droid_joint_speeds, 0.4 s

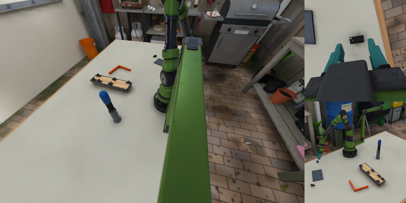R joints 53 19 -54 132 41 27 -54, -75 -361 75, -5 -34 -94, -99 14 0, 55. Camera -3 427 540, 14 -60 -78, -97 -23 0

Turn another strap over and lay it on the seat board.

[0.47, 0.14, 0.53, 0.21, 1.85, -0.36, -1.59, 0.42]
